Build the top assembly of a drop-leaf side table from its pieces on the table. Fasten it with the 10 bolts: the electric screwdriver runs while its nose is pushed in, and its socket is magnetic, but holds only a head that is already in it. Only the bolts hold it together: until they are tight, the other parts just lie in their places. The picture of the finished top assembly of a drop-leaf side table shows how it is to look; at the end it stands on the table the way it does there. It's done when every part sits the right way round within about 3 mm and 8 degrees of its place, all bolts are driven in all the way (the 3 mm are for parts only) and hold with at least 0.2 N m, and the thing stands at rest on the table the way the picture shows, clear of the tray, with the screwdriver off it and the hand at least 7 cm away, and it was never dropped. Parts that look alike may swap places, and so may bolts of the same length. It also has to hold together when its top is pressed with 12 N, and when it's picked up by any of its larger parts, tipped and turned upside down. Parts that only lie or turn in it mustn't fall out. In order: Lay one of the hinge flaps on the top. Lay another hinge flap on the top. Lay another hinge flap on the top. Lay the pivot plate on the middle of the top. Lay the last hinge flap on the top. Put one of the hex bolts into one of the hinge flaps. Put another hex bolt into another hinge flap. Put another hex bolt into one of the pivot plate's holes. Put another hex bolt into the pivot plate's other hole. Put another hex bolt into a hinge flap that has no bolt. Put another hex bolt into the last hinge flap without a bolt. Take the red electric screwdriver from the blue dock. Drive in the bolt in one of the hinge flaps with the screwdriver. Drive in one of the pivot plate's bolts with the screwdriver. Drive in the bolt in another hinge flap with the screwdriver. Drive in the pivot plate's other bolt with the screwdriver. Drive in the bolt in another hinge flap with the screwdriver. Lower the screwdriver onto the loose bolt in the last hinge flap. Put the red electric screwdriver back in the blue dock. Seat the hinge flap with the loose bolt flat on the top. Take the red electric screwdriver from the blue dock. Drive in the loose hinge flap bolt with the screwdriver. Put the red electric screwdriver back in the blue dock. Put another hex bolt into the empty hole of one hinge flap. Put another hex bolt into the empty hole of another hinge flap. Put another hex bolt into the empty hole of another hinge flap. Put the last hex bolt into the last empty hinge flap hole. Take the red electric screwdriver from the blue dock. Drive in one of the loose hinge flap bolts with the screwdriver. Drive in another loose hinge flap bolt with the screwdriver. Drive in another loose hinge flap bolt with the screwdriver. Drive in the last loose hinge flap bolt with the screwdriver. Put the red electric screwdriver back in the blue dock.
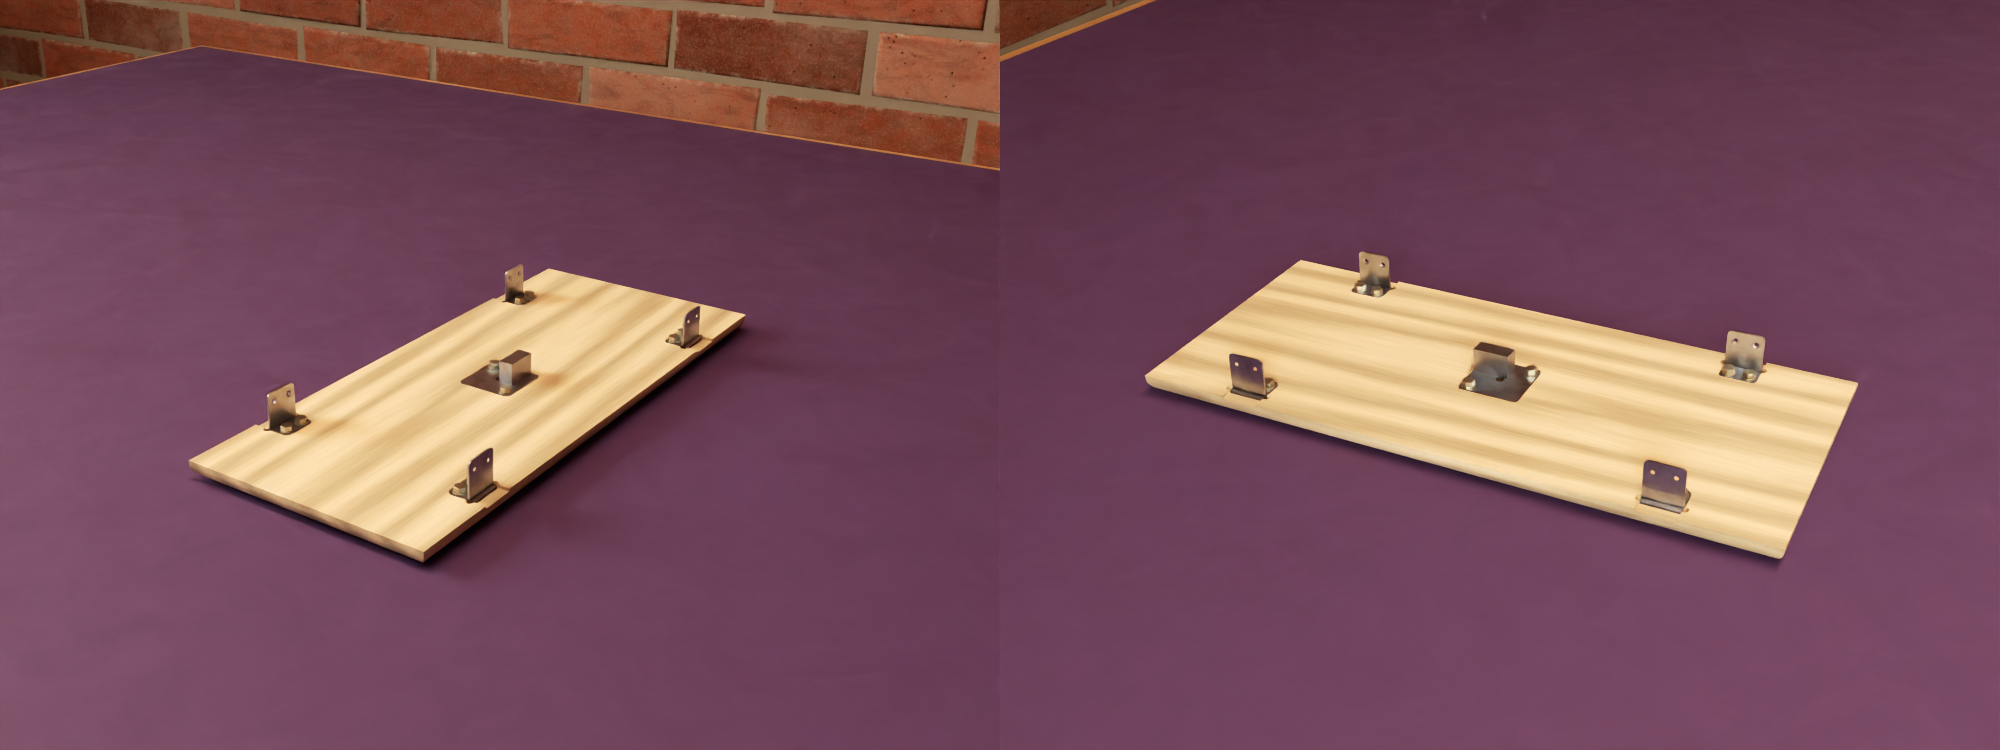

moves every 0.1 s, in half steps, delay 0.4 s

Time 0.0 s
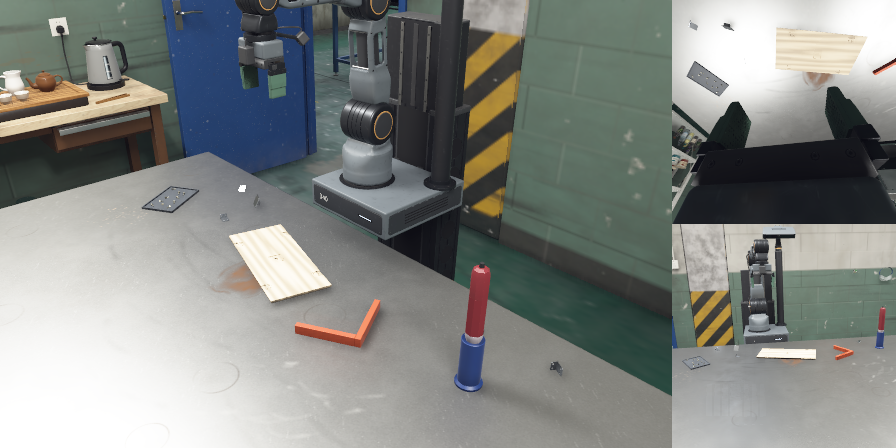C526 R458580580500600500565500424094e517540640

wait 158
R500494500
R500482500e500482500
R500466500e500462500
R500454500e500448500
R500446500e500444500
R500444500e500442500
R500450500e500442500
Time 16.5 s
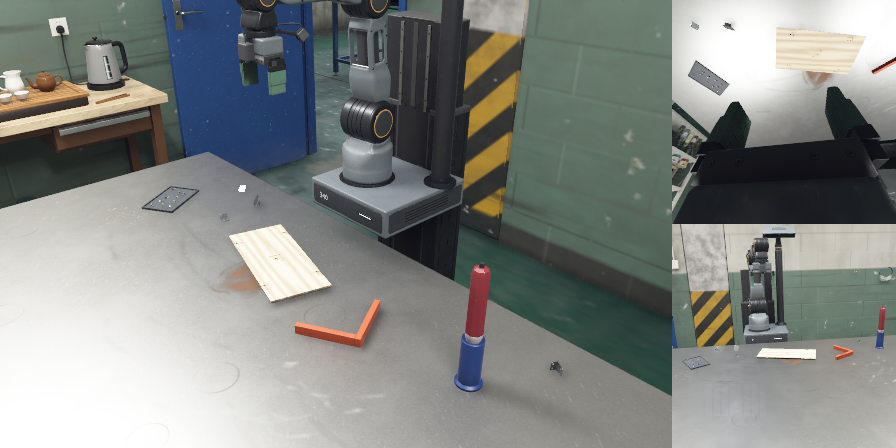C526 R458577579500600500565500424094e517539640

R500460500e501448501
R500476500e501462501
hold
hold
